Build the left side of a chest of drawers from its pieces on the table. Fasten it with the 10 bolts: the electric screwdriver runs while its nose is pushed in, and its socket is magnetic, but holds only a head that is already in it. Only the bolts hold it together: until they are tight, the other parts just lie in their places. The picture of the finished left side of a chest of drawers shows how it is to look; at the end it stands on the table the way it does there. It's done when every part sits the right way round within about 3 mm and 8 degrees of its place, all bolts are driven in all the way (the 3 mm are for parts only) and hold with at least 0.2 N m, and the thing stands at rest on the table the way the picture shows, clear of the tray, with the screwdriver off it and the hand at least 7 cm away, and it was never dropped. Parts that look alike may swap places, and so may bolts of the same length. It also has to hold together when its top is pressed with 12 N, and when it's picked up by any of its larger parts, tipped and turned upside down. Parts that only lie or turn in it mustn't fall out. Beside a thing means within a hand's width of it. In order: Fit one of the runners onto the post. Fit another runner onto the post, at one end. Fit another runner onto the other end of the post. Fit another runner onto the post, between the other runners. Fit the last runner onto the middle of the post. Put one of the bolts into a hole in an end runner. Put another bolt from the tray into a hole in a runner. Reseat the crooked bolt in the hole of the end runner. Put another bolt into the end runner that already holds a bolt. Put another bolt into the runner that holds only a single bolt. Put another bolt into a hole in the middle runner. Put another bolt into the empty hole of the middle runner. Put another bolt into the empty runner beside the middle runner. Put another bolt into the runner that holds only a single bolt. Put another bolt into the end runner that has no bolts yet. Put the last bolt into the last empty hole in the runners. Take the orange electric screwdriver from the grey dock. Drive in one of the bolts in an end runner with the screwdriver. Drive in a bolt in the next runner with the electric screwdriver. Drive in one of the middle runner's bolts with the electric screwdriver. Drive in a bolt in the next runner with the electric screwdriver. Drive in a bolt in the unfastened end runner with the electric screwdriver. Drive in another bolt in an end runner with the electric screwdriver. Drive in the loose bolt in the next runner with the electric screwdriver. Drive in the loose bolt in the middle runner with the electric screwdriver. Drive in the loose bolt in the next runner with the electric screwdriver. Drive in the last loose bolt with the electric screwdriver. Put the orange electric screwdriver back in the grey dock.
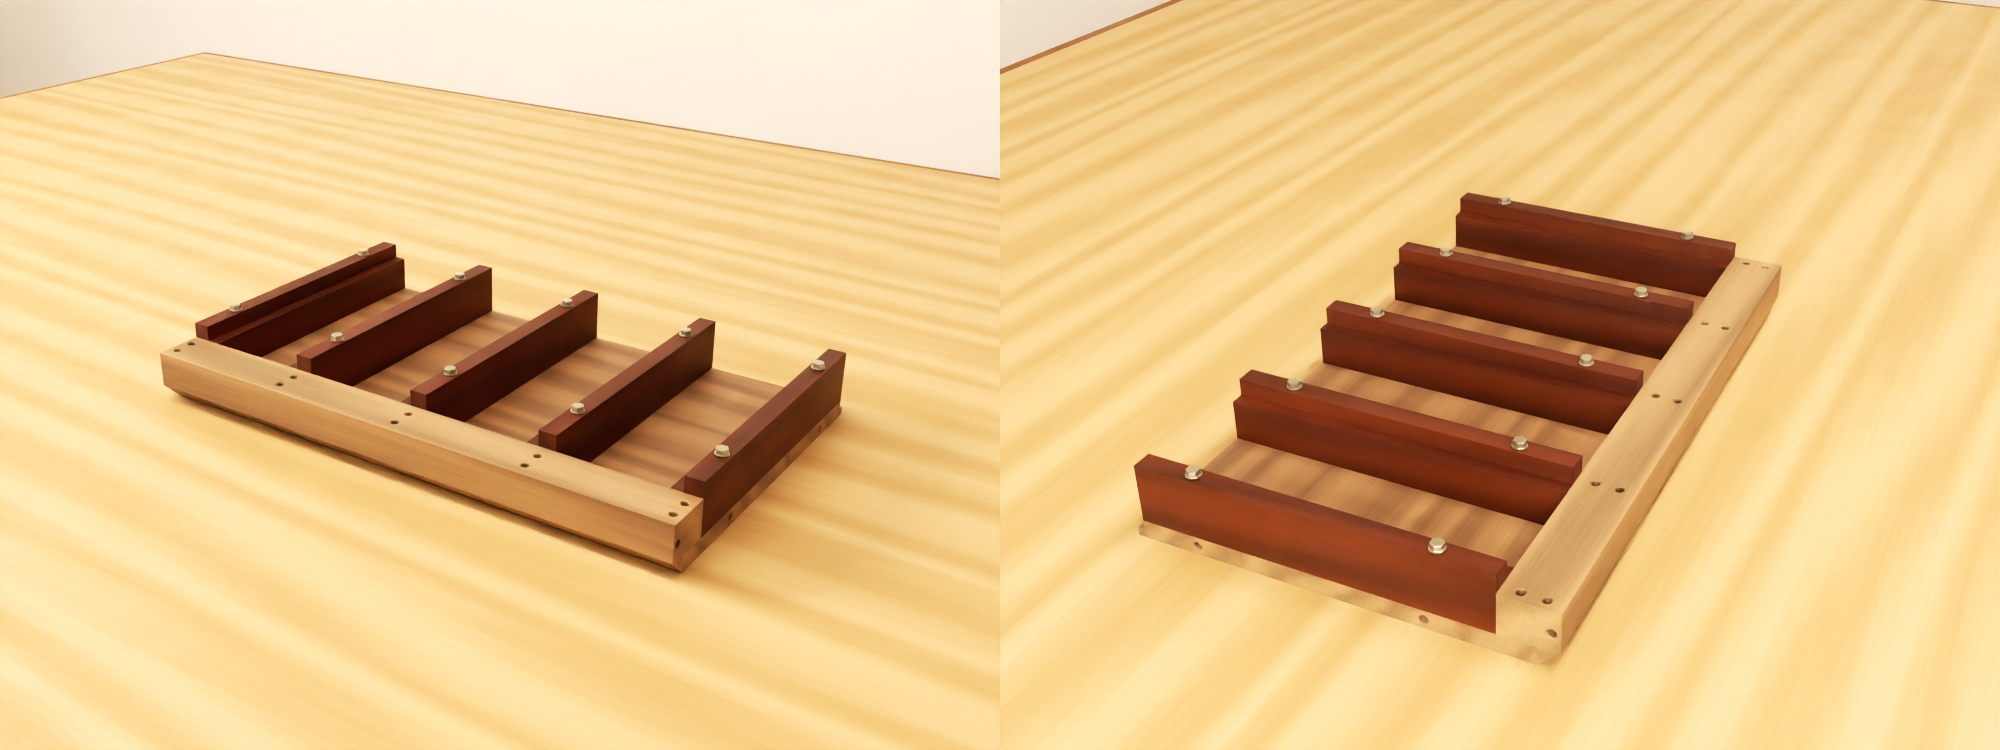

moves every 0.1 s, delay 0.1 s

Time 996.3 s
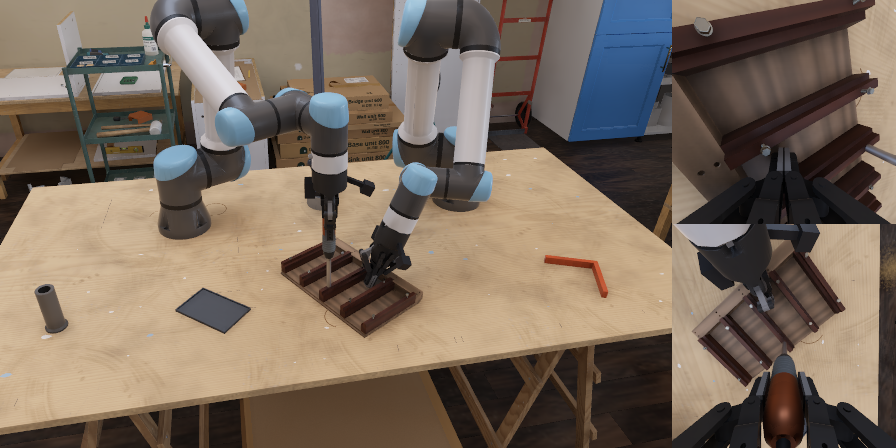C532 R500665506501600501504501400030 L524708516463592485415460466000

hold
hold
hold
hold
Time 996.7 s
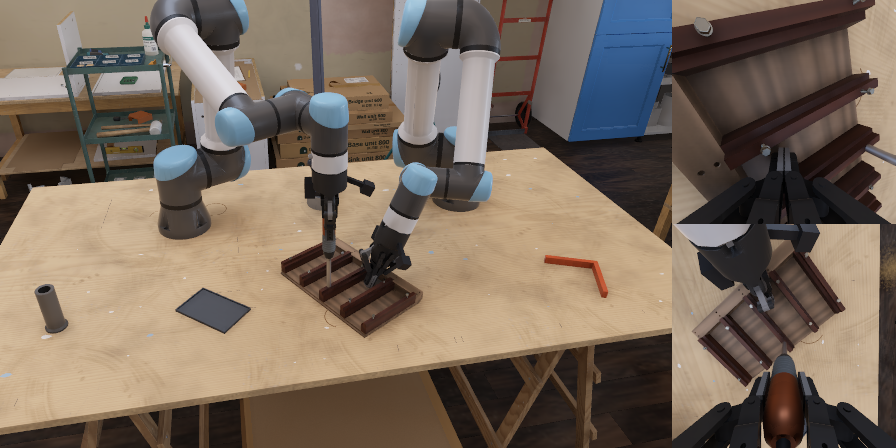C532 R500665506501600501504501400030 L524708516463592485415460466000

hold
hold
hold
hold
